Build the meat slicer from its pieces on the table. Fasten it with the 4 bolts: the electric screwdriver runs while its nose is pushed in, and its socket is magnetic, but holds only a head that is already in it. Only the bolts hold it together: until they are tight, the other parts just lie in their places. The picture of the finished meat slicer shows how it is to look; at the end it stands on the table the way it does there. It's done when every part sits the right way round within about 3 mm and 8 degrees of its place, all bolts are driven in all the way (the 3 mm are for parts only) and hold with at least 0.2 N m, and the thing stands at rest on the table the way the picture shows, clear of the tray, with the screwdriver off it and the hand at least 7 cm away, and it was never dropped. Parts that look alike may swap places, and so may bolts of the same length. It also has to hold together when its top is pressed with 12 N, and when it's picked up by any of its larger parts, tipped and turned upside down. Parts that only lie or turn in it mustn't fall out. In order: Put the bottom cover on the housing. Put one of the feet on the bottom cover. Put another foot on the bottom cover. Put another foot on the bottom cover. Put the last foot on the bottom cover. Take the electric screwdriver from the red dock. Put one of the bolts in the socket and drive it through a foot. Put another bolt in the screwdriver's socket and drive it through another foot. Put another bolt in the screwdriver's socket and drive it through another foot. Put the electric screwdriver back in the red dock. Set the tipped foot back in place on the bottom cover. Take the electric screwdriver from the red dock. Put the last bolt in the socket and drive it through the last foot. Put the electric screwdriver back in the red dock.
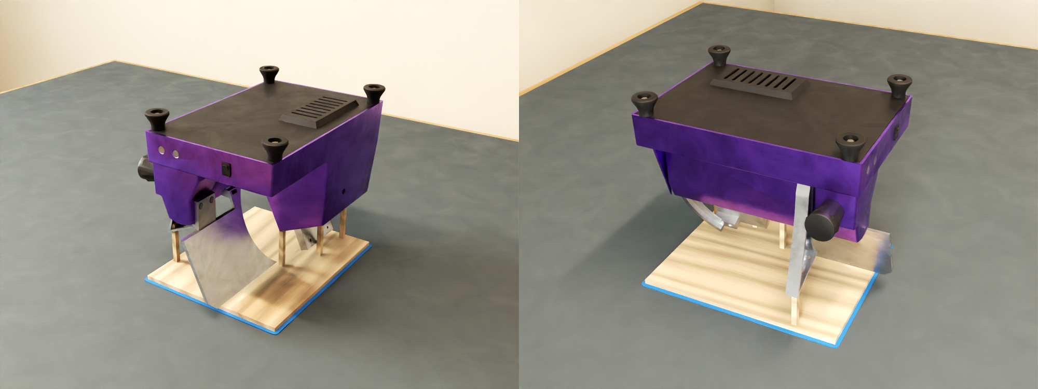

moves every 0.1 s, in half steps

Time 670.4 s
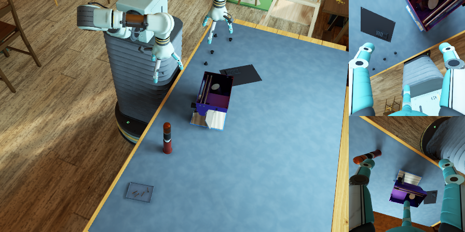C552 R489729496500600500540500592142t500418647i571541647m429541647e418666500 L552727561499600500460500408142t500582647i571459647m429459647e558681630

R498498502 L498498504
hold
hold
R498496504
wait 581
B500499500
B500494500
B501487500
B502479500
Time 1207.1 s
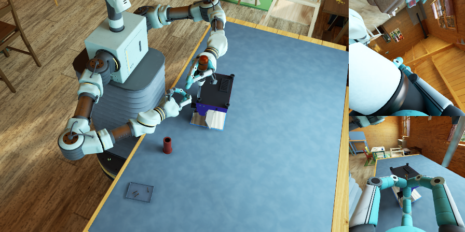C552 R515737462569512571558550436000t500492631i507503631m493504631e409727394 L517689434454500411589501454019t500485644i513488655m482490656e543692558

Lt502472476m501514497
Lt503474477m503515497
Lt503477479
Lt503477479
Lt503476478m501514497
Lt503476478
Lt503476478i501513499m501514497
Lt503476478m500514498
Lt503477479m500514498
Lt503478480i500514499m500513498
Lt503477479
Lt503477479
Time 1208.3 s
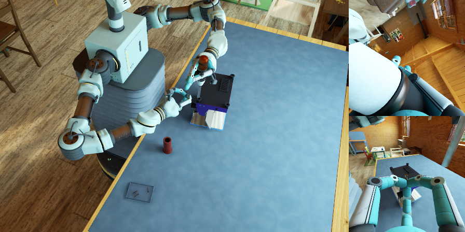C552 R515737462569512571558550436000t500492631i507503631m493504631e409727394 L517689434454500411589501454026t500479640i518484657m485492656e543692558

Lt503477479i496516498m501514497
R504498500 Lt503477480
R509496493 Lt503478480i496516497
R522494482e520498498 Lt503476479
R536492471 Lt502475478i497515497
R547492462 Lt503475478i496516497
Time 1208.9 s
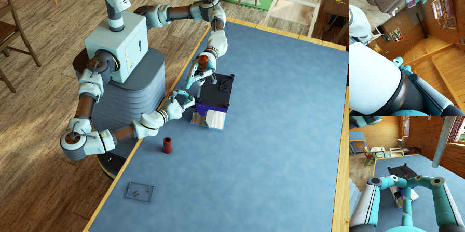C552 R519736459569512571558550436000t500492631i507503631m493504631e411726394 L517689434454500411589501454019t500480641i512488655m486493655e543692558

R552492455 Lt503474477i497515497
R545492460 Lt503476479
R533492469 Lt503475478m499513498
R519494482 Lt503474477i500514498
Lt503473477
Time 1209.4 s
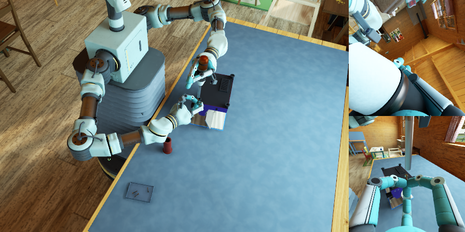C552 R527735451569512572558550436000t500492631i507503631m493504631e417727394 L517689434454500411589501454017t500482642i511489655m485492655e543692558

R502496500 Lt503473477i500513498m499513498
Lt503473476i501513498
Lt503473476
Lt503472476i500513498
Lt503473475i500514498
Lt503474476
Lt503473475i500513498
Lt503474476i501513499
Lt503474476
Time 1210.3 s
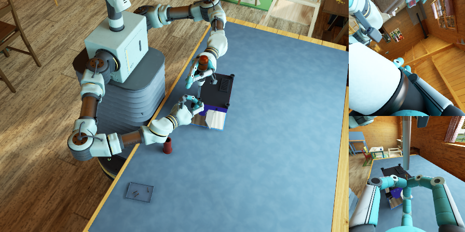C552 R527735451569512571558550436000t500492631i507503631m493504631e417727394 L517689434454500411589501454020t500480640i512488655m485492655e543692558

Lt503475477i502512499
Lt503473475i501513499
Lt503471474
Lt503472474
Lt503473475
Lt503476477i496516497
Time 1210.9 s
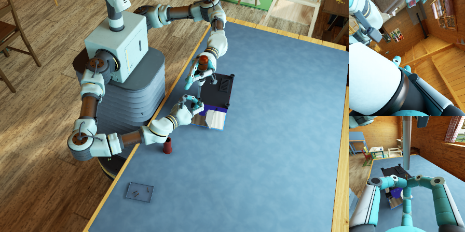C552 R527735451569512571558550436000t500492631i507503631m493504631e417727394 L517689434454500411589501454026t500477638i517485657m485492655e543692558

Lt503475476
Lt503472474
Lt503474475
Lt503474476
Lt503474475i499514498
Lt503474475
Lt503472474m499514498
Lt503475476
Lt503476477i499514497m500514498
Lt503475476
Lt503475476
Lt503475476i499514497m501515498
Lt503476478
Lt503477478i500513498
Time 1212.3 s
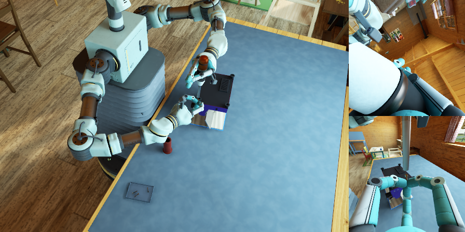C552 R527735451569512571558550436000t500492631i507503631m493504631e417727394 L517689434454500411589501454022t500479640i508490653m479489657e543692558

Lt503475477i502512499m504517497
Lt503473475m505517497
Lt503475476i502512499
Lt503474475m505517496
Lt503475477i501512499m506518496
Lt503477478i501512499m507518495
Lt503477478i501512499
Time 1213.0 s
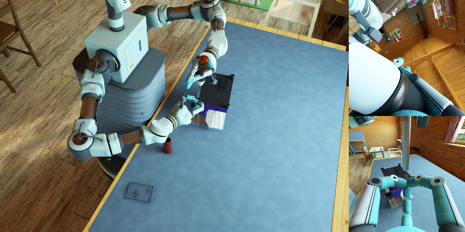C552 R527735451569512571558550436000t500492631i507503631m493504631e417727394 L517689434454500411589501454021t500481641i512489655m482490656e543692558

Lt503474476i502511500
Ri495500497 Lt503475477i502511500m504517495
Lt503477478m506518495
Ri497499498 Lt503476478i500513499m504516495
Ri497498498 Lt503476478m506517494
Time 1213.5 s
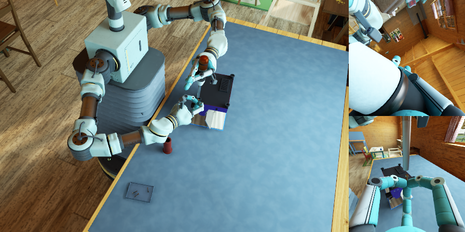C552 R527735451569512571558550436000t500492631i507504631m493504631e417727394 L517689434454500411589501454026t500479640i518484657m484491656e543692558

Lt503477478i498514498m504516495
Lt503476478i497515498
Lt503477479m501514495
Lt503478480i498514498m499513496
Lt503477479m497512497
Lt503476478i497515497m495511499
Lt503475477i497515497m493510500
Lt503476478i496515497m493509501
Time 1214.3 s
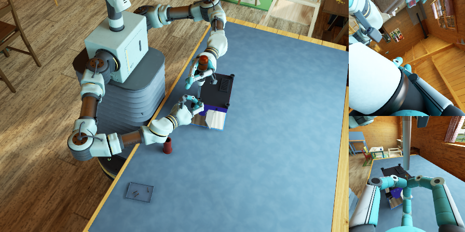C552 R527735451569512571558550436000t500492631i506504631m493504631e417727394 L517689434454500411589501454017t500479640i513487655m490496652e543692558

Lt503478480
Lt503478480m495510500
Lt503478480
Lt503477479m497511499
Lt503476478i500513498
Lt503476479m499512499
Lt503478480
Lt503477480m501513498
Lt503475478m502513497
Lt503474477
Lt503474477m502513497
Lt503475477i501513499
Lt503475478m501512498
Lt503477479i502512499
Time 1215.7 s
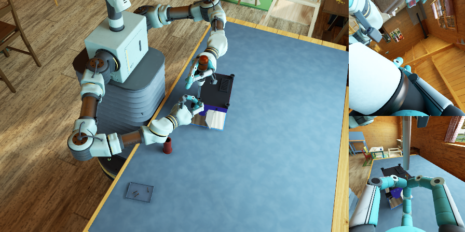C552 R527735451569512571558550436000t500492631i506504631m493504631e417727394 L517689434454500411589501454021t500478639i512488655m485493655e543692558

Lt503477479
Lt503474477m501512498
Lt503475477
Lt503476478
Lt503476478i500514498
Lt503477479
Lt503477479m502513497
Lt503476479
Lt503476478i501513499m502513497
Lt503474477m501513498
Lt503474477m501513498
Lt503476478i500514498m500513498
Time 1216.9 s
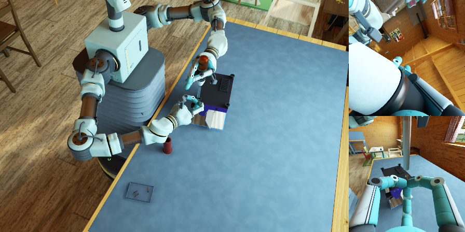C552 R527735451569512571558550436000t500492631i506504631m493504631e417727394 L517689434454500411589501454023t500479639i514487656m485492655e543692558

Lt503476478i498515497
Lt503477479i498515497
Lt503477479i499514498
Lt503477479i500513498
Lt503476479
Lt503476479i500513499
Lt503474477i500513499
Lt503472476i500513498
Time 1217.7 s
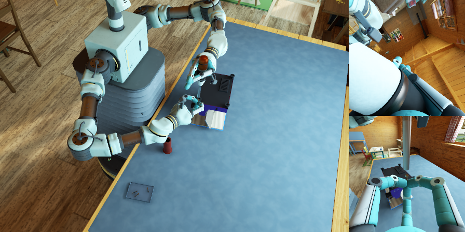C552 R527735451569512571558550436000t500492631i506504631m493504631e417727394 L517689434454500411589501454019t500484643i515486656m485492655e543692558

R498496504 Lt503471475
R496490502 Lt503473476
R494482501 Lt503475477
R494480501 Lt503475477m500514498
R494480501 Lt503475477i501513499
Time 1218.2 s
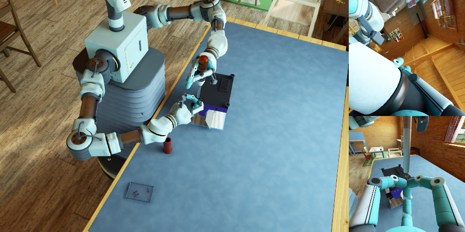C552 R526733451569512571558550435000t500492631i506504631m493504631e417726394 L517689434454500411589501454021t500481641i511488655m483491656e543692558

R496482502 Lt503475477
R498484504 Lt503474476i501513499m500514498
R499488506 Lt503474476m501515497
R499492508 Lt503475477i499514498m502515497
R495492507 Lt503476477i498515497m503515497
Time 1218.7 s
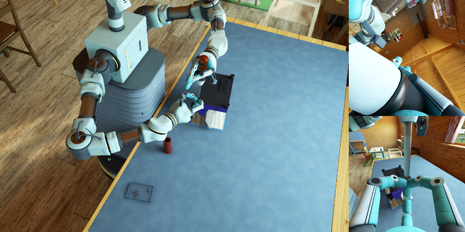C552 R526732451569512571558550436000t500492631i506504631m493504631e417725394 L517689434454500411589501454022t500481641i514487656m483491656e543692558

Lt503474476i497515497m504516496
R494494499t500503499m504498498 Lt503474476m504516496
R498494496i496497497m505497497 Lt503476477
R502494496t500504498i495496496m506496496 Lt503475477
R506496497t500504497i494496495m507495495 Lt503476478m501515497
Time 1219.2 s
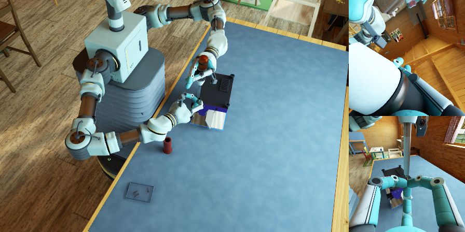C552 R526731450569512571558550435000t500492632i506504632m493504632e416725394 L517689434455500411589501455019t500479639i512488655m487493655e543692558

R506496503t500505497i493495495m508495495 L500498502500496498500t503476478i501513499
R505496508i492495494m508495494 L504498502500490498500t503473475
R499496512t500506496i492495493m509494493 L506496499500484500500t503472475m501514497
R495494512t500507495i491494492m510494492 L506496499500482500500t503473475i499514498m500514497
R491494511i490493492m511493492 L506494499500482500500t503476477i500514498
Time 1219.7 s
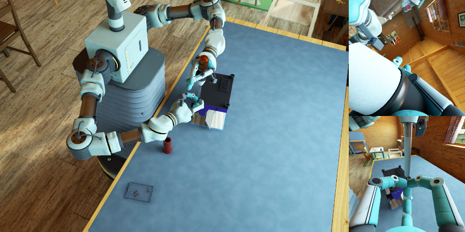C552 R527731451569512571558550436000t500492632i506504632m493504632e417725394 L519689433462501408592500462021t500477638i514487656m487494654e543691559

R490494505t500508495i490493491m511493491 L506496499500482500500t503477478m500514497
R490494501t500508494i489493490m512492490 L508496499500480500500t503477478i499514498
R494496499t500509494 L508498499500480500500t503477479
R498500498t500508494i490493491m511494491 L512496499500472500500t503477479i499514498
R502502500t500505496i493494494m508496495 L516496501500462500500t503476478m499513498
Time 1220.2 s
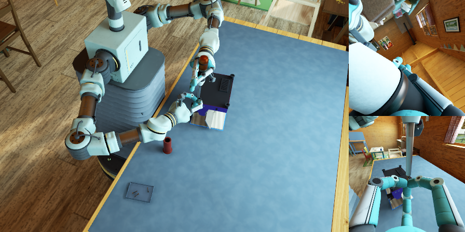C552 R526731451569512571558550435000t500493632i506505632m494504632e416725394 L521689432477501403597501477016t500484643i513487656m488494654e543690560

R502502502t500503498i497496497m504497498 L520496500500454498500t503473476
L524496502500450498500t503473476m499513498
L524496504502448500500t503475476i498515498m498512499
R498494502 L522496504502450500500t503477478m498512499
R498492504 L514496505502462500500t503477479i499514498m497512499
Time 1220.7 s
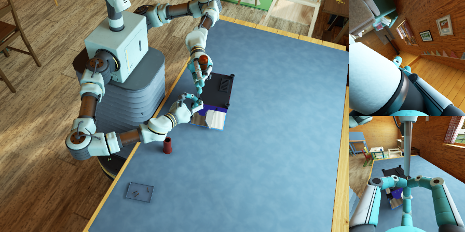C552 R526732451569512571558550436000t500492632i506504632m494504632e416726394 L527689432507501400600501507026t500476637i515486656m483491656e541687559

R497492508 Lt503478479i499514498m499513498
R495492508i496497497 Lt503477478m499513498
R495494507 Lt503474476i499514497
R496494502 Lt503477478i498515497m501514498
R500496498 Lt503478479i497515497m502514497
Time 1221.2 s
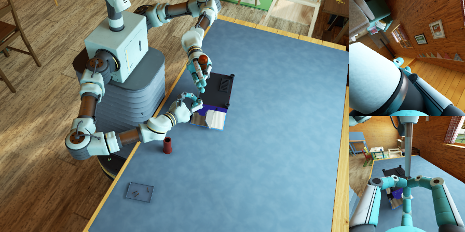C552 R526731451569512571558550435000t500492632i506504633m493504632e416725394 L528689432517502401599501517025t500477638i512488655m481490657e540685557

R504494498 Lt503478480i498514497m504516497
R506496499 Lt503478480m505516496
R506496503 L503496506500494500500t503477479i501513498m502514497
R505498508 L505496508500488500500t503474477i502512499m504515496
R499498510 L507496507500482500500t503474477
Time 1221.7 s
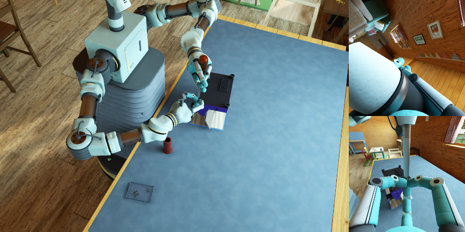C552 R527731451569512571558550436000t500492632i506504633m494504632e417726394 L529689432519501402598500519018t500481641i510490654m485492655e540685557

R495496512 L507496505502480500500t503475477i502512499m501514497
R491496509 L507496505502480500500t503476478i502512499m501514497
R491496507 L508496505500480502500t503477479i500512498
R490496501 L509496507500480502500t503478479i500512499m499513498
R494496499 L509494507500480500500t503477479
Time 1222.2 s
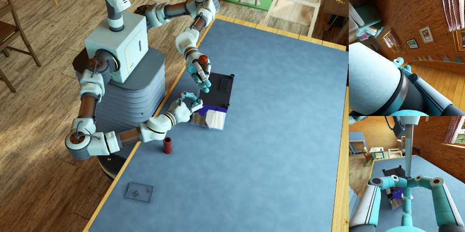C552 R525731451569512571558550435000t500492632i506504633m494504632e416726394 L532689433534502406594500534020t500478638i512488655m486493655e538683554

R498496498 L507494505500484500500t503477479i501512499m498512499
R502494502 Lt503478480i500513498m500513498
R504494504 Lt503477479i500513498m500513498
R503492506 Lt503476479i500513498
Lt503476478
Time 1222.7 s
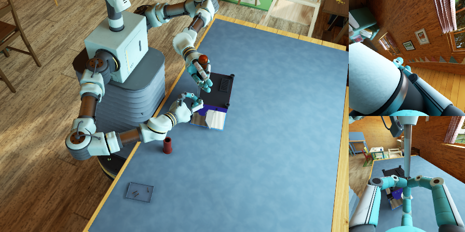C552 R526731451569512571558550436000t500492632i506504633m493504632e416725394 L533689433539501408592500539019t500482642i512488655m484491656e536682553

Lt503475478m502514497
L496498504t503474477
Lt503475478m502514497
Lt503474477
Lt503473477
Lt503473476
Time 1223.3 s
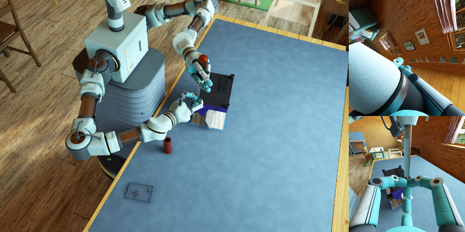C552 R526731451569512571558550436000t500492632i506504633m493504632e416725394 L533689433539502408592500539017t500483642i512488655m485492655e536681553

Lt503473476i502512499
Lt503473476m500513498
Rm505497497 Lt503473475
R498496502 Lt503472475i502512499
R498498502 Lt503474475
R500502500 Lt503474476
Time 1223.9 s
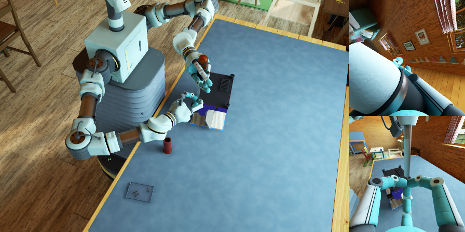C552 R526731451569512571558550436000t500492632i506504633m493504632e416725394 L533689433539502408592500539023t500478639i513487655m484491656e536681553

R500506500 Lt503474476
R500510502 Lt503475476
R500514502 Lt503472474m503515497
R498518502 Lt503472474i501513499
R498520502 Lt503475476
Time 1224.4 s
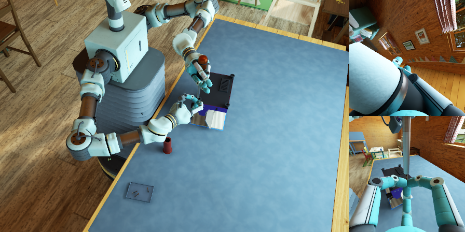C552 R526734451569512571558550436000t500492632i506504633m494503632e416727394 L533689433539501408592500539024t500478639i515486656m484491656e537682552

R498522504 Lt503476477i499513499m502514497
R498522504m504498497 Lt503475476i500513499m503515496
Lt503476477m502514497
R498490502 L498498504500500500500t503476477m502514497
Lt503477478i498515498
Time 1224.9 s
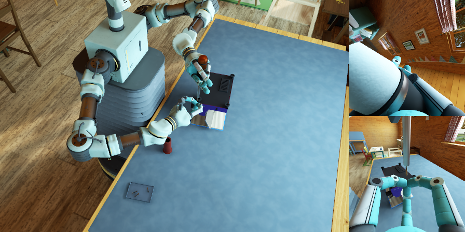C552 R526736451569512571558550436000t500492632i506504633m494503632e416729394 L533689433539501408592500539025t500477638i517485657m486493655e536682552

Lt503477478i498515498
Lt503477479i497515498m501513497
R498496504 Lt503477479
Lt503476478i497515497m500513498
Lt503473476i496516497
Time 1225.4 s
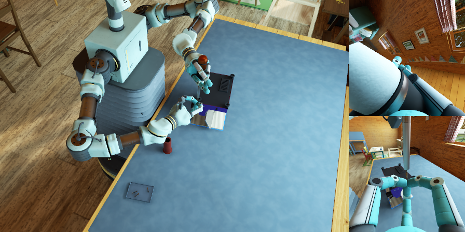C552 R526735451569512571558550435000t500492632i506504633m494503632e416728394 L533689433539500408592500539020t500482642i515486656m486493655e537683552

Rt500503498 Lt503473476i497515497m499513498
R500500504 Lt503474476i496515496m500513498
R500508504 Lt503476478
R502512504 Lt503477478i498514497
Lt503475477i501512499
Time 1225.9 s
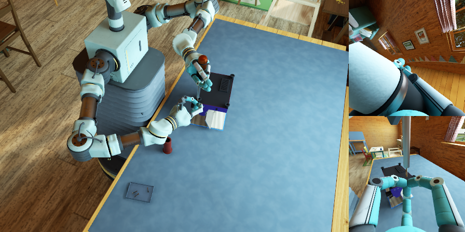C552 R526737451569512571558550436000t500492632i506504633m494503632e417729394 L533689433539500408592500539019t500479640i509490653m483491656e537683552

Lt503474476i502512499
Lt503476478i502512499m502514497
Lt503475477
Lt503475477i502512499m502514497
Lt503474476
Lt503474476i502512499
Lt503475476
Lt503476477
Lt503477478i501512499
Lt503478479
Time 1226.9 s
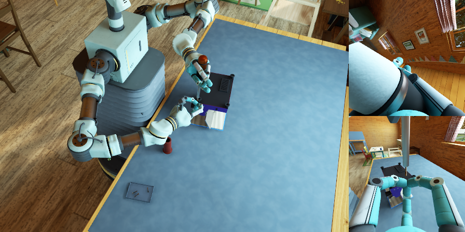C552 R527737451569512571558550436000t500492632i506504633m494503632e417729394 L533689433539500408592500539023t500477638i514487656m485492655e537683552

Lt503478479
Lt503478479
Lt503478480m500513498
Lt503478480
Lt503477479i499514498
Lt503474477
Lt503474477i498514498
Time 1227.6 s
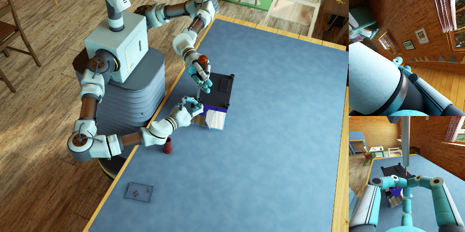C552 R527737451569512571558550436000t500492632i506504633m494503632e417729394 L533689433539500408592500539023t500479640i514487656m484491656e537683552

Lt503475477
Lt503477479m502514497
Lt503478480i499514498
Lt503477479m502514497
Lt503476478
Lt503476478
Lt503476478i499514498
Lt503477479
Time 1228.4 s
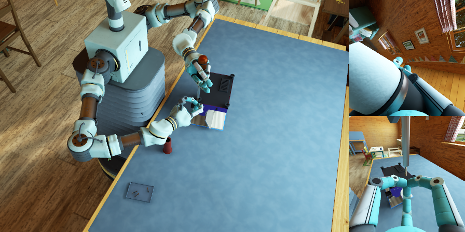C552 R527737451569512571558550436000t500492632i506504633m494503632e417729394 L533689433539500408592500539022t500478639i513487656m486493655e537683552

Lt503478480
Lt503477479i498514497m500513498
Lt503477479
Lt503476479
Lt503477479i500513498m501513497
Lt503477479i500513498
Lt503475477m501513497
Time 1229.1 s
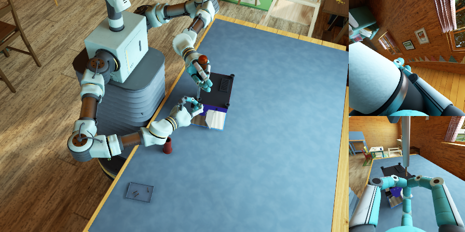C552 R527737451569512571558550436000t500492632i506504633m494503632e417729394 L533689433539500408592500539018t500481641i510489654m485492655e537683552

Lt503477479
Lt503479481m500513498
Lt503479481i501512499m500513498
Lt503479481m500512498
Lt503477480i502511499m499512498
Lt503476479i503511499
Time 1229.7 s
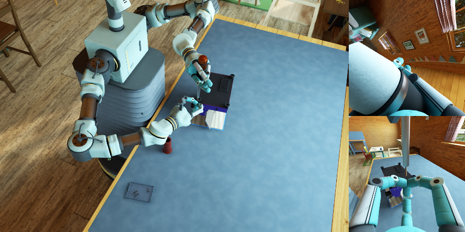C552 R527737451569512571558550436000t500492632i506504633m494503632e417729394 L533689433539500408592500539018t500481641i511488655m486493655e537683552

Lt503476479
Lt503474478
Lt503474477i501512499
Lt503474477
Lt503475478i501512499
Lt503478480i502512499m499512499
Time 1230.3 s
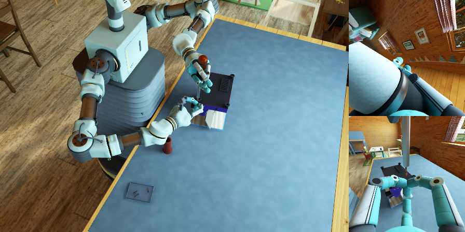C552 R527737451569512571558550436000t500492632i506504633m494503632e417729394 L533689433539500408592500539020t500480640i513488655m485492655e537683552

Lt503476478
Lt503474477i501512499m500512498
Lt503475478m500513498
Lt503476478m502514497
Lt503475477m504515497
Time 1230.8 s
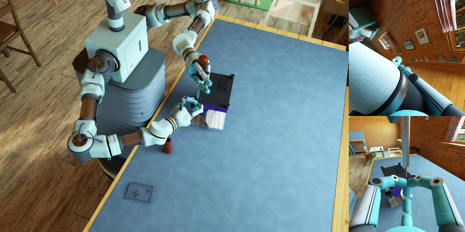C552 R527737451569512571558550436000t500492632i506504633m494503632e417729394 L533689433539500408592500539024t500483642i515486656m480489657e537683552

Lt503473477
Lt503475477i498514498m505516496
Lt503475477m506516496
Lt503473476m505516496
Lt503475477i497514498m503515496
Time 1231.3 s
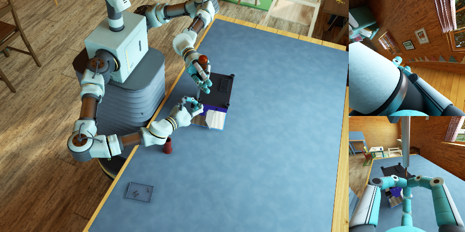C552 R527737451569512571558550436000t500492632i506504633m494503632e417729394 L533689433539500408592500539025t500479640i515486656m482490656e537683552

Lt503475477i497515498m505516495
Lt503476478i496515497m503515496
Lt503476477m505516495
Lt503475477i495516497m503515495
Lt503476478i497514497m504516494
Lt503477479m501514495
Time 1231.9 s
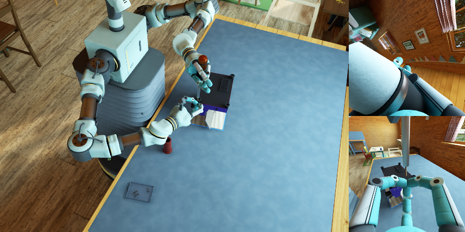C552 R527737451569512571558550436000t500492632i506504633m494503632e417729394 L533689433539500408592500539020t500478639i513488656m487493654e537683552

Lt503477479i498514497m498512496
Lt503476478i500513498m494510499
Lt503474477i500513498m492509500
Lt503474477m491508501
Lt503476478m496511500
Lt503474476i502512499m492509501
